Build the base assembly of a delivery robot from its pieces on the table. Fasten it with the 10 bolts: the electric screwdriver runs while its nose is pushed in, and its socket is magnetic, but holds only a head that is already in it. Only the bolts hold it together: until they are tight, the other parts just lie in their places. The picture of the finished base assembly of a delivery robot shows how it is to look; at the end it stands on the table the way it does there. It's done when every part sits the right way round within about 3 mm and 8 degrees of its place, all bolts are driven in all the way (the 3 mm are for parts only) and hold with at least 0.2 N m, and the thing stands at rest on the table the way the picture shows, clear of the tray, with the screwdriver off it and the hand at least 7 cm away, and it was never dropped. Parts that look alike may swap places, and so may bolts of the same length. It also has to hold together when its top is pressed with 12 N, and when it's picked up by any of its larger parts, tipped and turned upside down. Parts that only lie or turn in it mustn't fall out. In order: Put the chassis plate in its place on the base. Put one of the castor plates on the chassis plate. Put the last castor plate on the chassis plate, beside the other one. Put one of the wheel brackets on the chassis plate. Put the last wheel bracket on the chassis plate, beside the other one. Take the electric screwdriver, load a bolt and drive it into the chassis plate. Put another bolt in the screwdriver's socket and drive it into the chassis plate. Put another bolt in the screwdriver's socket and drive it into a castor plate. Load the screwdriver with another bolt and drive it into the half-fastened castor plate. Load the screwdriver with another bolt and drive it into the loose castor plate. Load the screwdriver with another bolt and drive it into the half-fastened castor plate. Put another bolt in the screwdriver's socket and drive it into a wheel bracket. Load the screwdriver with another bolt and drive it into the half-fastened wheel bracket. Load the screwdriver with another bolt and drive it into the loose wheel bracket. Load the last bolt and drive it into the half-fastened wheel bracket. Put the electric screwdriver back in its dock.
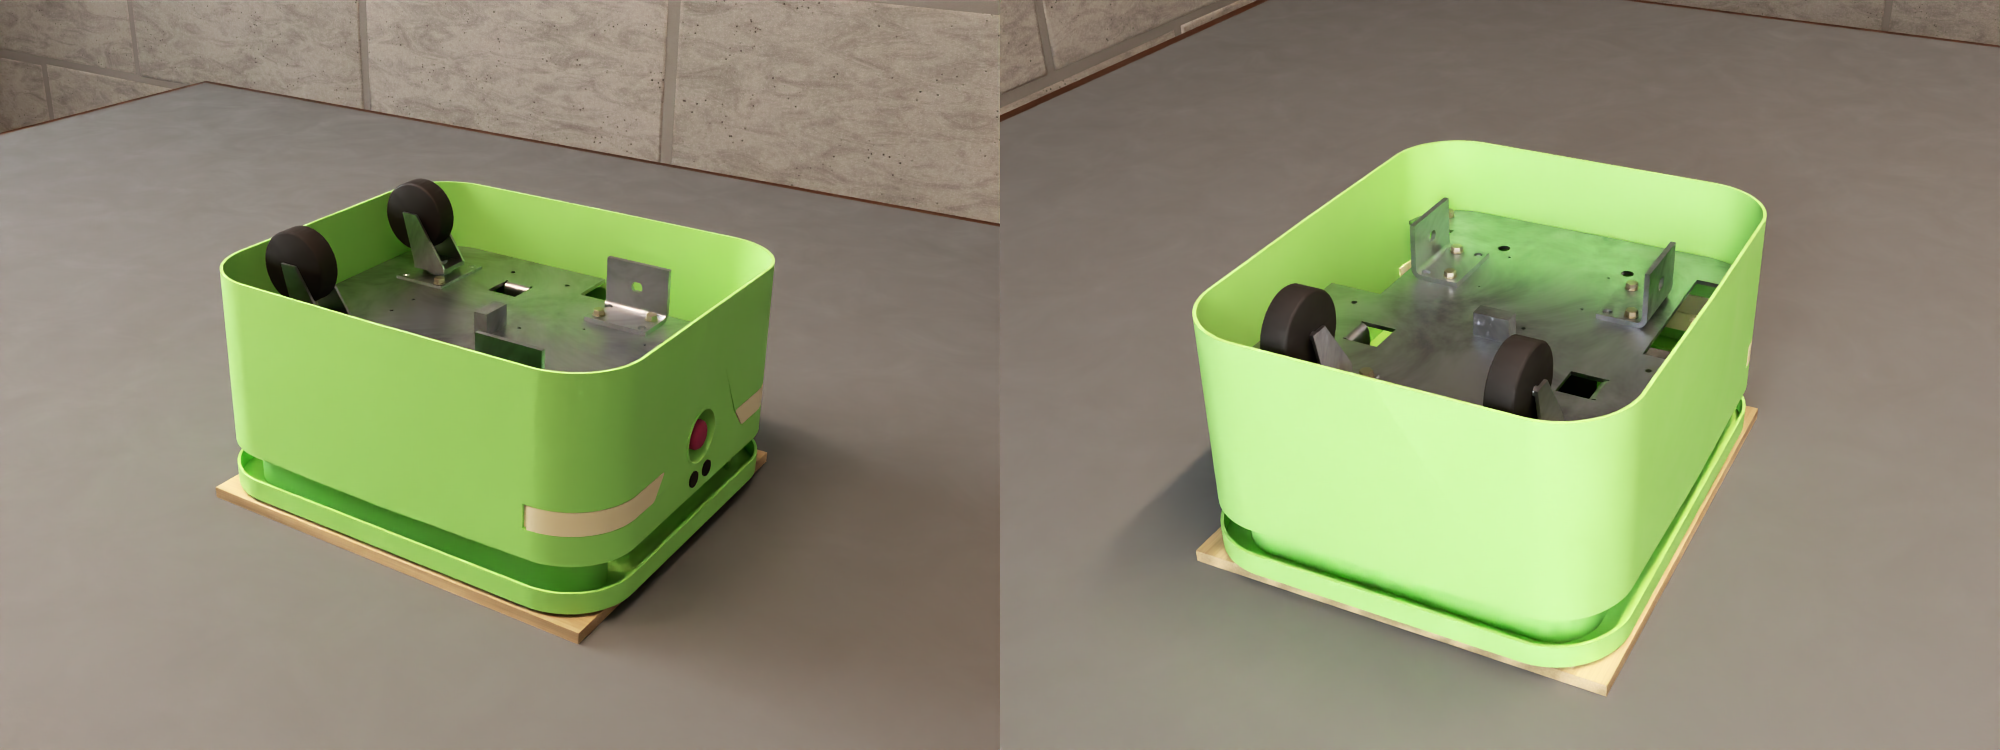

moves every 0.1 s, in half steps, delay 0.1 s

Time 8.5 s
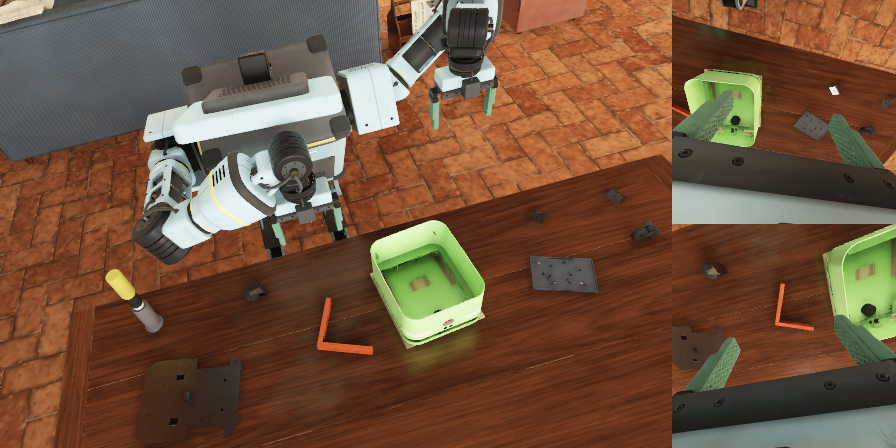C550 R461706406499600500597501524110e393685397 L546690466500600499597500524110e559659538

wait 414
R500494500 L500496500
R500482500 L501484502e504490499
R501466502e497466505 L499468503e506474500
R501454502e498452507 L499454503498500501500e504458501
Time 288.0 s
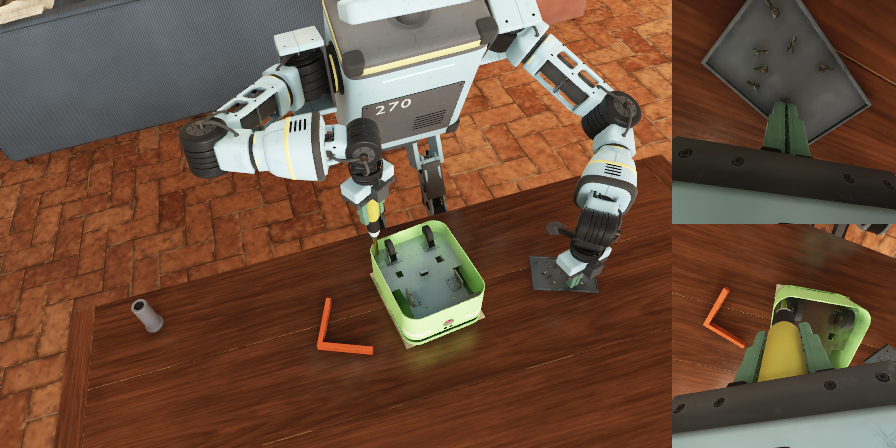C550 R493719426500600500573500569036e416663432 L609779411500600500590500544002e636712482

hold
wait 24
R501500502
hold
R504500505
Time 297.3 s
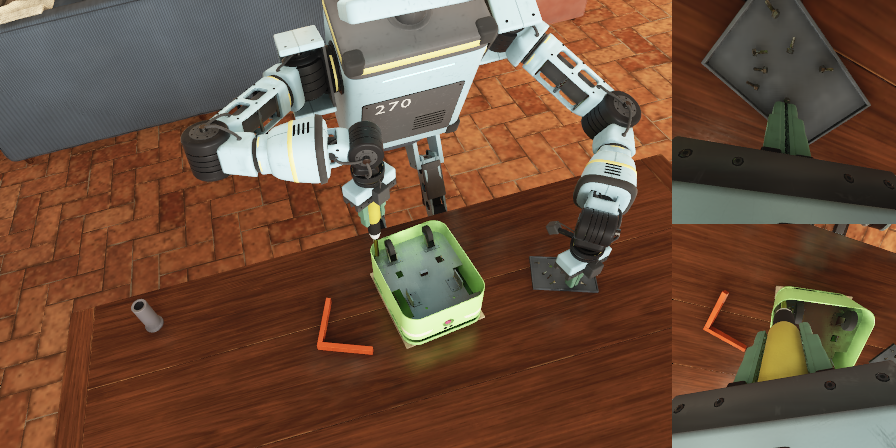C550 R493722427499600500575501566036e416665431 L609778411500600500590500544002e636712482

R500514500501502497500
hold
hold
hold
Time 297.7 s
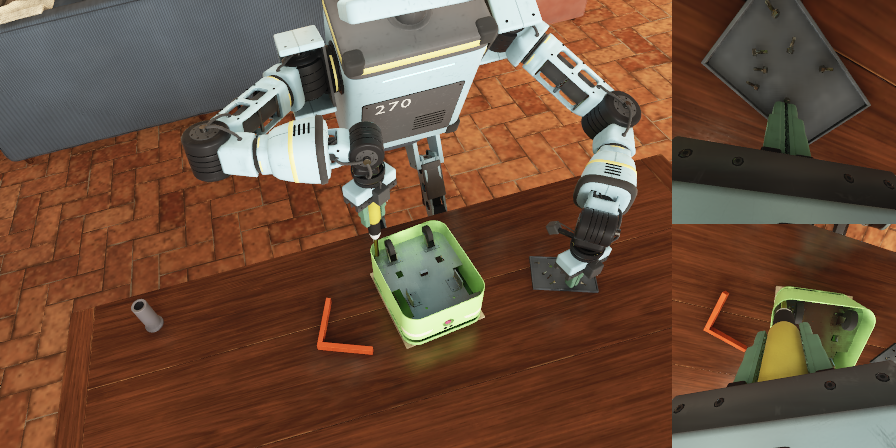C550 R493722427499600500576501565036e416665431 L609779411500600500590500544002e636712482

hold
hold
R500512500499502498500
hold
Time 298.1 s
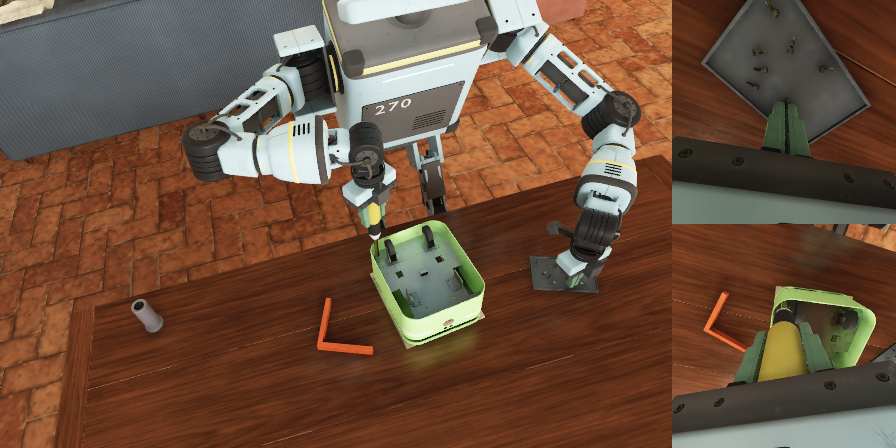C550 R493722427499600500576501565036e416665431 L609779411500600500590500544002e636712482

hold
hold
hold
hold
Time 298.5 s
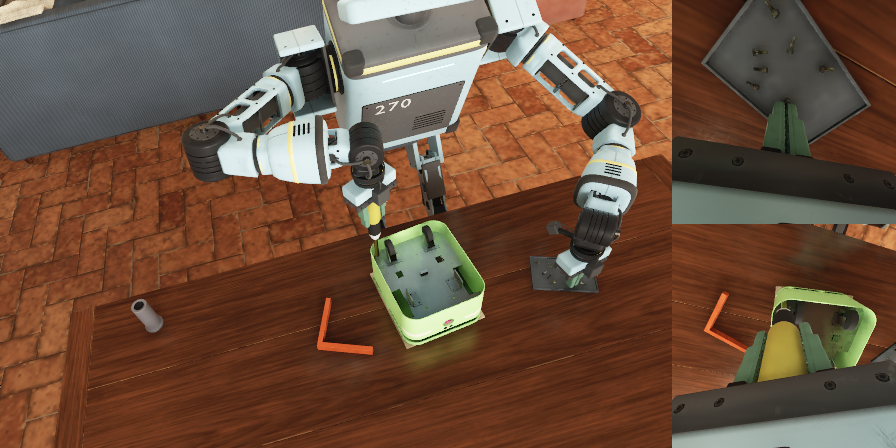C550 R493722427499600500576501565036e416665431 L609779411500600500590500544002e636712482

hold
hold
R499498498500502500500
R500498500500500500500
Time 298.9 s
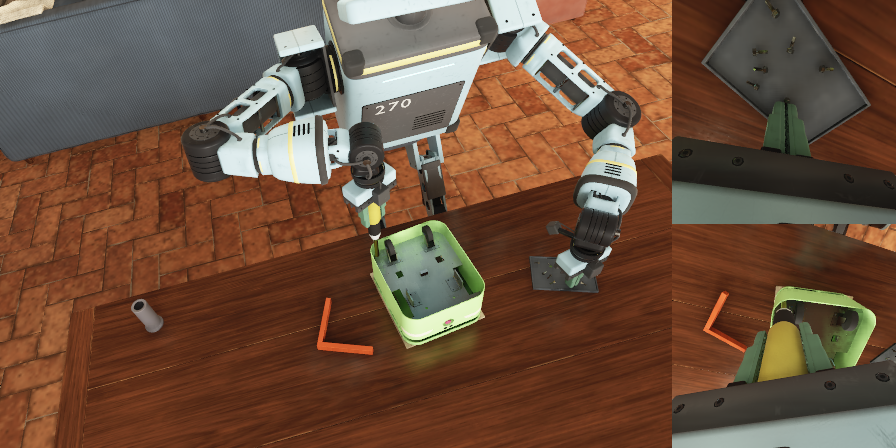C550 R493722427499600500576501565036e416665431 L609779411500600500590500544002e636712482

R500504500
hold
hold
hold
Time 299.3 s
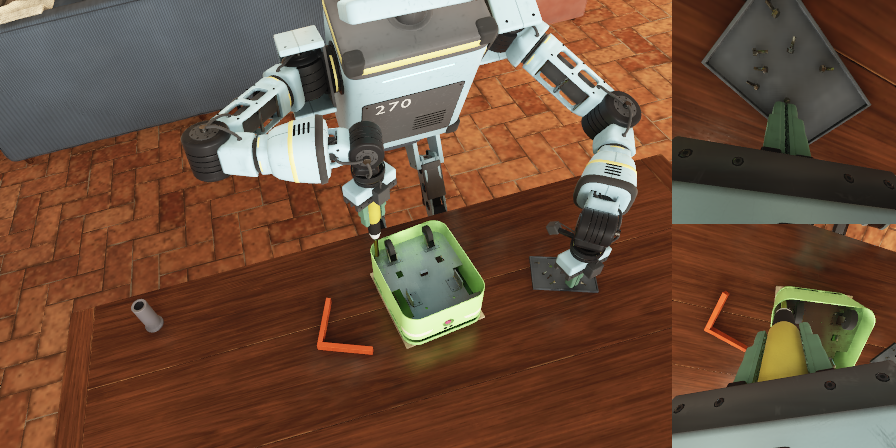C550 R493721427499600500576501565036e416665431 L609778411500600500590500544002e636712482

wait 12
R500494500 L500492500
R500476500 L499474498
R500450500 L489456497499494504500
R500426500 L470442497501480515500
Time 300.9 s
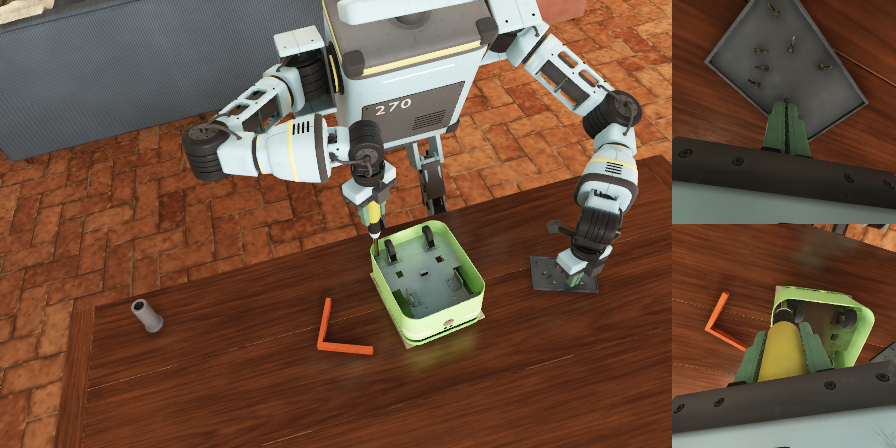C550 R493720426499600500576501565036e416664431 L609776411500600500590500544002e637712482

R511418494499500498500 L454444494502466525500
R531424486499498492500e520464498 L443458493506456532500
R555446474501498485500 L441472492510450537500e494512500
R575478461501498479500e540496481 L444476491511448539500
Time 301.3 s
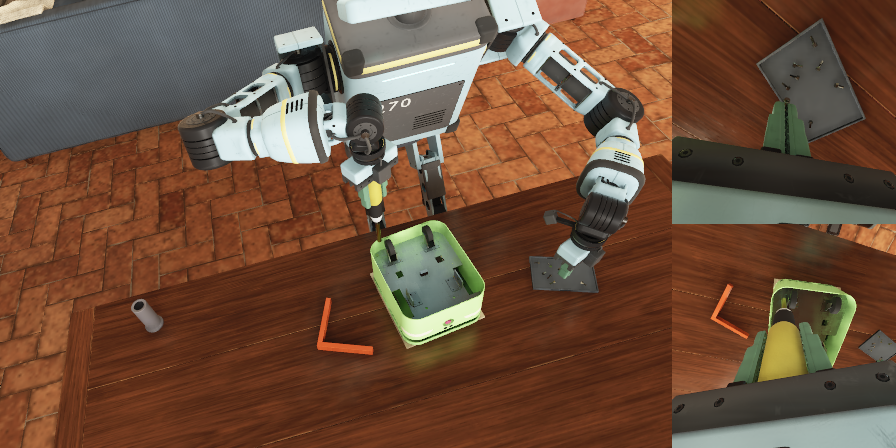C550 R496703425502600500575499566036e419657432 L599765410483599500576513564002e636710482

R586508455502498474500 L445488499517450539500e496530506
R594502452498498467500e537514479 L448466488514452537500
R593518457502496468500 L445488499523454539500
R595504454499496465500 L446468490523454539500
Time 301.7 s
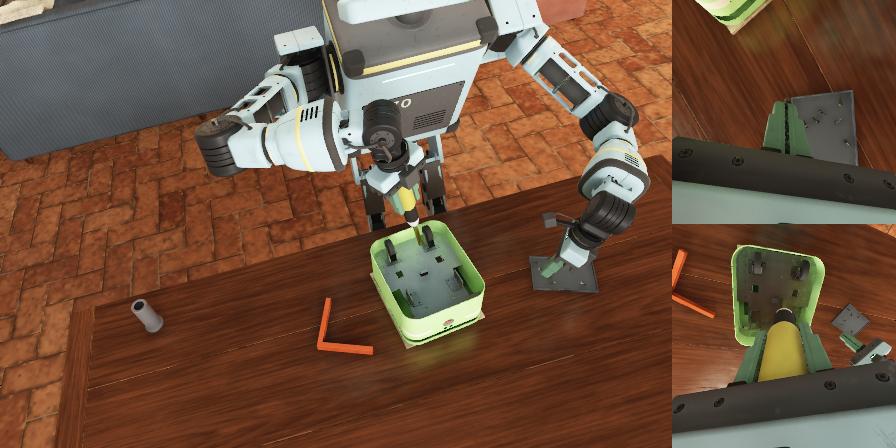C550 R515703416521598502573483567036e427660427 L587760408456590498540522589002e635715482

R591512456500498466500 L446476495529458537500
R586514455499498471500e543528484 L444478495528464535500
R580514461499498479500 L447474492524470530500
R566516470499500485500 L458478495518480522500
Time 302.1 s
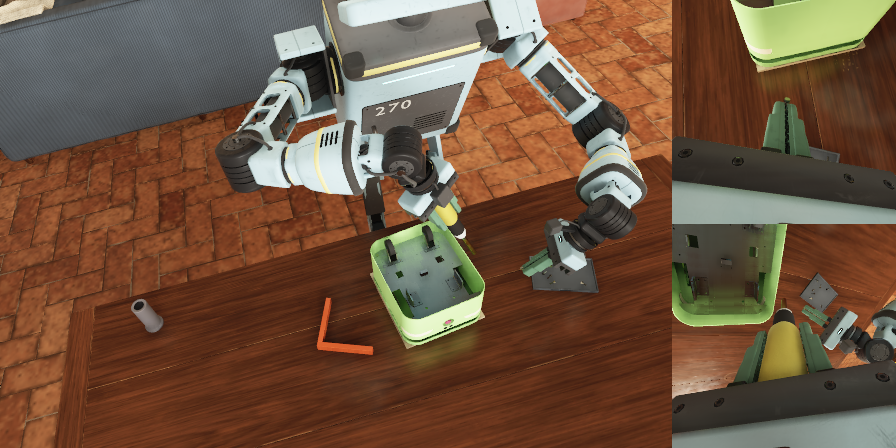C550 R535705407543590503565466568036e437666423 L575754406434575496505510599002e631719482

R548526480499500492500 L470492499513488513500
R530522490 L485492499
R518518498
R506510500
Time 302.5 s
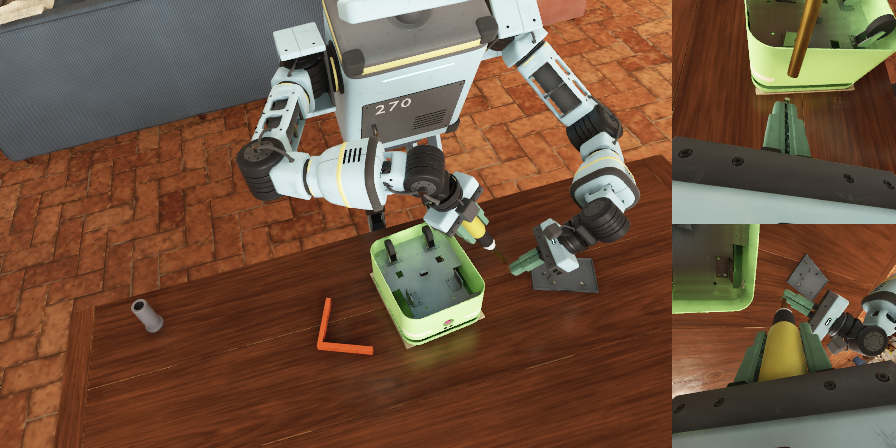C550 R546710402549587503562462569036e445670421 L568750405426567495493500600002e629721482

hold
hold
hold
hold
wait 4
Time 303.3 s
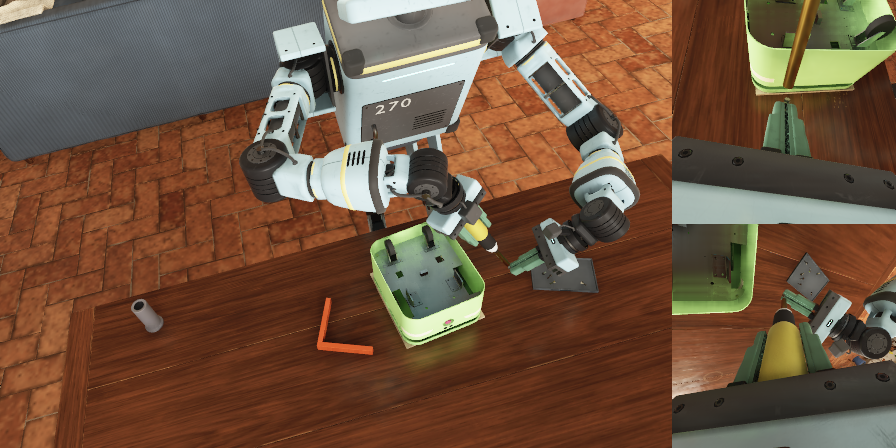C550 R547711402549587503562462568036e446671420 L568750405426567495494500600002e629721482

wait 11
L501494496
L500490494
L496486495
L494486500
L494486500
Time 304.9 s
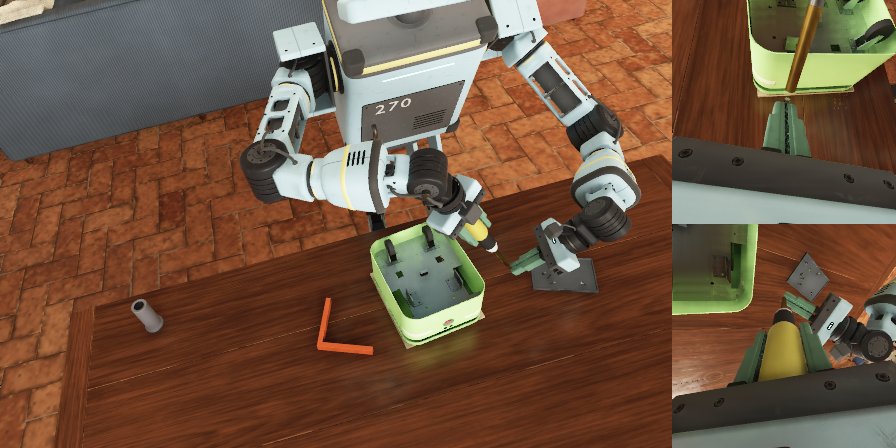C550 R547711402549587503562462568036e446671420 L568748404426567495494500600002e628720481

L496490499
L496494499
L496496501
L497496503
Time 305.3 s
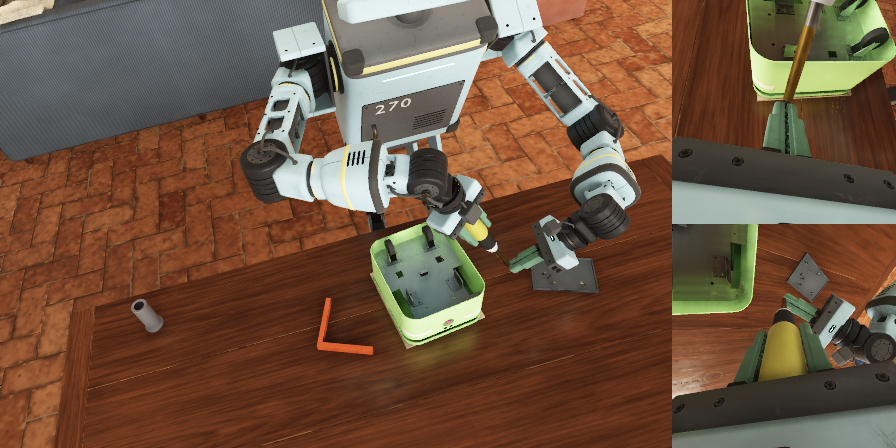C550 R547711402549587503562462568036e446671420 L567746404426567495494500600002e628719480

L497498503
L499500498
L502500493
L503498497
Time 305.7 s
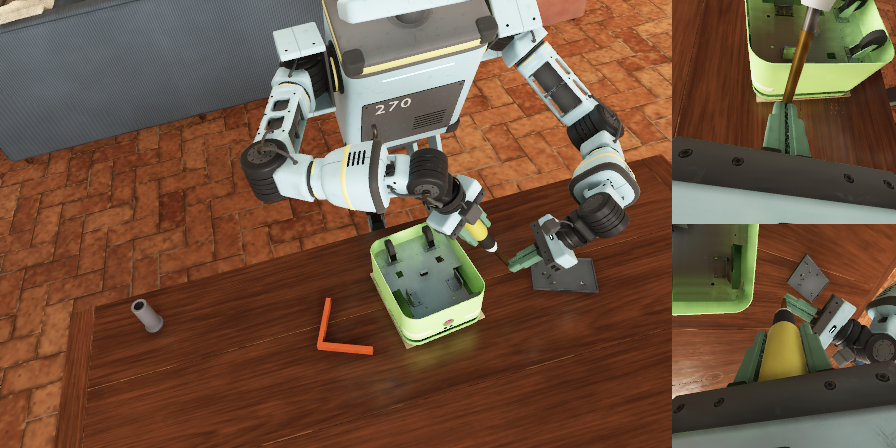C550 R547711402549587503563463568036e446671420 L566746404426567495494500600002e628719480

R501498502501500497500 L502498506
L497500505
R500498500500500500500 L494502500
L495500497
